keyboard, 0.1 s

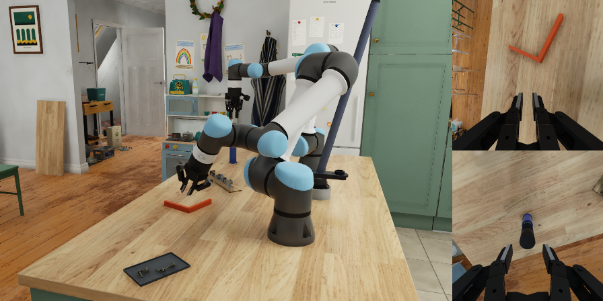R 47 247 2058, -1 100 0, -60 0 -80, 50. L -126 395 1205, -38 84 39, 88 46 -14, 16. Camera 522, 0 21 98, 100 -1 0

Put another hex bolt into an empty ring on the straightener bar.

L> d2 f2 s23 i3 q7 l1
